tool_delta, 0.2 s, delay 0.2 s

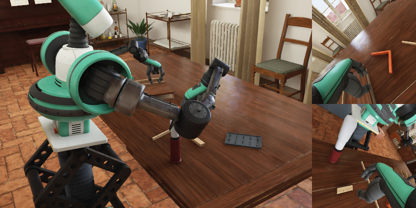R 136 568 1139, 7 100 6, -99 6 13, 35, tips 15 22 124, 23 72 125, 6 72 125, -10 40 66, -21 39 59. L -28 565 1549, 0 100 0, -94 0 -35, 27, tips 15 -26 124, 24 -68 126, 6 -68 125, -10 -40 66, -21 -39 59. Base. Camera 706, -2 41 91, 100 4 0

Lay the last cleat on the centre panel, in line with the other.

R506496525497501467499t499500500i500499500m500500500r500500500l500500500 L500500500500500500499t500500500i500500500m500500500r500500500l500500500 B500500500
